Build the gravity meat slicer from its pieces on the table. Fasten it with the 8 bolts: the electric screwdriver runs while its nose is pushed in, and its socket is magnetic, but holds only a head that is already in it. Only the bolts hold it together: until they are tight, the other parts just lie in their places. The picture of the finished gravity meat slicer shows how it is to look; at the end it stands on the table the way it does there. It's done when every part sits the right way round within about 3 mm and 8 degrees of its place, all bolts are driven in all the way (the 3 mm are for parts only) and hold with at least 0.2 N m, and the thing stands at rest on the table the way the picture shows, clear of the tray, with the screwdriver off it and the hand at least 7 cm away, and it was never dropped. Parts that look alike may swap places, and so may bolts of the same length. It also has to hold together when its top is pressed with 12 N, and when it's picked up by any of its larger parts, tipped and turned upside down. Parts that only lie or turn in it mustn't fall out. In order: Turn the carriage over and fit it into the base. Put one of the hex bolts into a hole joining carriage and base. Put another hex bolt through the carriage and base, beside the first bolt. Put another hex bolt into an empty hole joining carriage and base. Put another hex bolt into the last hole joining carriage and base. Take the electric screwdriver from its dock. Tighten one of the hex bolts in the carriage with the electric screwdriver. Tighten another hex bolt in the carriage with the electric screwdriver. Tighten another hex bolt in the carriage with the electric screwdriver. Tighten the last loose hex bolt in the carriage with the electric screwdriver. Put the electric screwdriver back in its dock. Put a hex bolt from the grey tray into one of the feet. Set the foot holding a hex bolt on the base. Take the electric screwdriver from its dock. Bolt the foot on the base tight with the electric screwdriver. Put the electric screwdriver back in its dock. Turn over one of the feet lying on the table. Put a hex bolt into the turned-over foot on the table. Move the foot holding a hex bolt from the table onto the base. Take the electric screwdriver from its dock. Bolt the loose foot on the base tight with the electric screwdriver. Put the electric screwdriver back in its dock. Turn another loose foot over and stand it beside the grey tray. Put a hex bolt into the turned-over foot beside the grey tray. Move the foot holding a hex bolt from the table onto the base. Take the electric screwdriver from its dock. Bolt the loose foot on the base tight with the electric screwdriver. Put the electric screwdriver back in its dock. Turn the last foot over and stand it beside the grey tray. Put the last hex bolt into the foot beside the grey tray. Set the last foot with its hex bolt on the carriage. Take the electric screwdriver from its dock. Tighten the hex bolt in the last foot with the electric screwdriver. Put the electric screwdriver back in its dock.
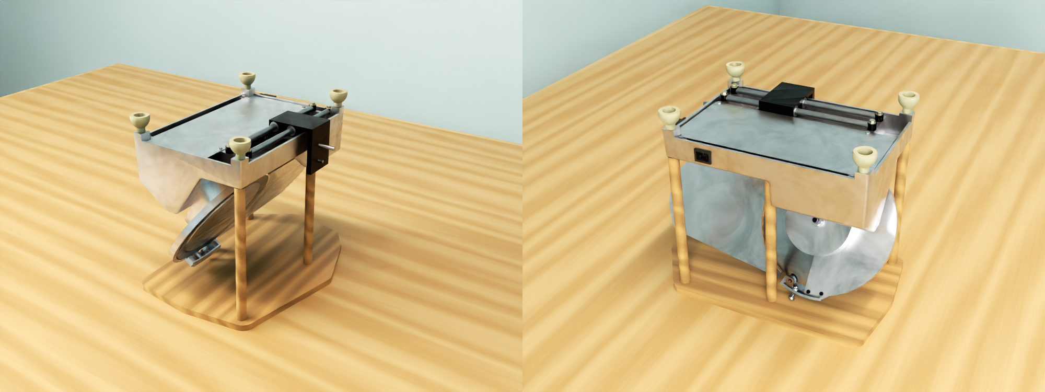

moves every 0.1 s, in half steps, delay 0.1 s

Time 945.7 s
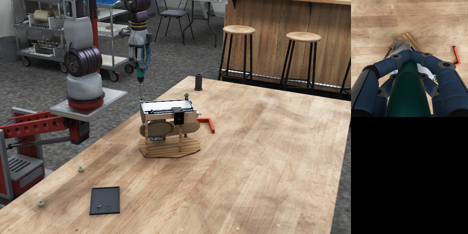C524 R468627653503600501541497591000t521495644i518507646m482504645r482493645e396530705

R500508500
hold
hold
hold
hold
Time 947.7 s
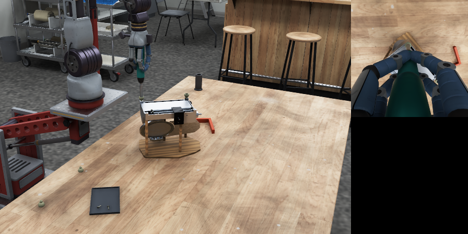C524 R468628653503600501541498591000t521495644i518507646m482504645r482493645e396530705

hold
hold
R500508500
hold
hold
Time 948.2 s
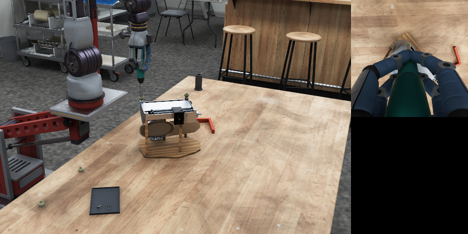C524 R468628653503600501541498591000t521495644i518507646m482504645r482493645e396530705

hold
hold
hold
hold
hold
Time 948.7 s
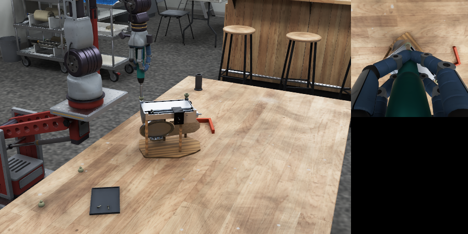C524 R468628653503600502541497591000t521495644i518507646m482504645r482493645e396530705

R498508500
hold
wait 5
R500508502
hold
hold
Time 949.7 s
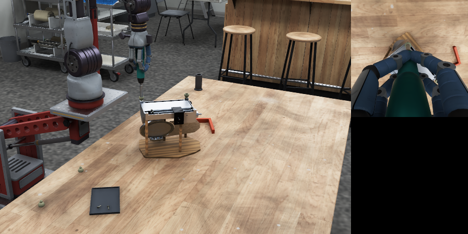C524 R468628653503600501541497591000t521495644i518507646m482504645r482493645e396530705

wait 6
R500506500
R500504500
R500500500
R498498500
R498496500
R500494500
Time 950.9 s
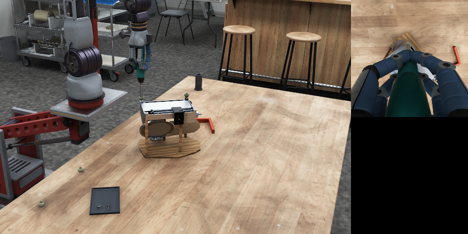C524 R468627653503600501541497591000t521495644i518507646m482504645r482493645e396530705

R500492500
R500488500
R500486500
R500486500
R500490500
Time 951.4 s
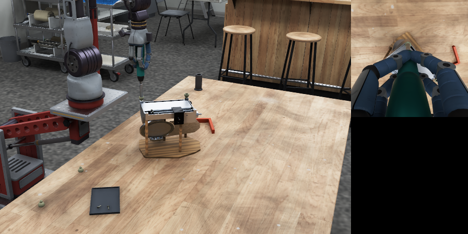C524 R468626653503600501541497591000t521495644i518507646m482504645r482493646e395530705

hold
R500496500
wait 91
R500496500
R500494500
R500488500
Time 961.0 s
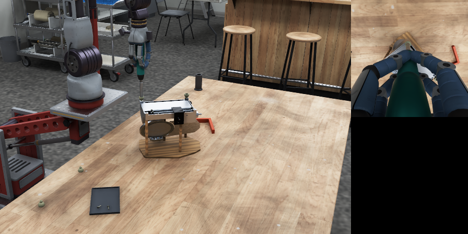C524 R468624653503600502541497591000t521495644i518507646m482504645r482493646e395530706

R500484502
R506480502
R516478505500502500500
R533480509500504500500
R549484516500506500500
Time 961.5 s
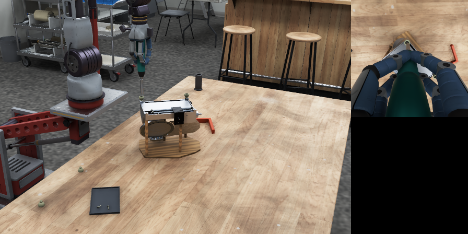C524 R470620654503600501542497591000t521495644i518507646m482504645r482493646e395530705

R568490525500508502500
R582494535500512502500
R591498541500512500500
R593498547500512498500
R592498553500512498500
